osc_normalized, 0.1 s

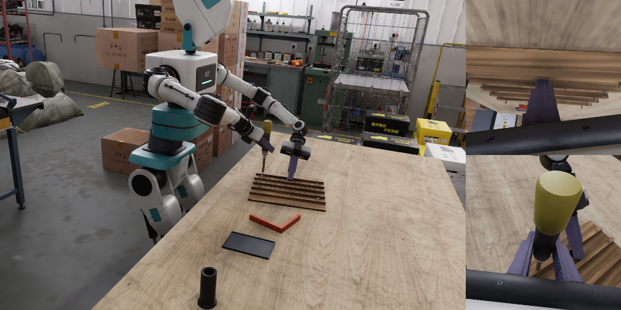R 416 76 139, 41 68 -61, 86 -52 0, 30. L 531 55 27, 5 -74 -67, 96 23 -18, 0. Base. Camera 757 -1478 678, -29 89 -35, 94 33 7

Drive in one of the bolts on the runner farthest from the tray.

[-0.003, -0.002, 0.000, 0.000, 0.000, 0.000, 1.00, 0.000, 0.000, 0.000, 0.000, 0.000, 0.000, 1.00, 0.000, 0.000, 0.000]
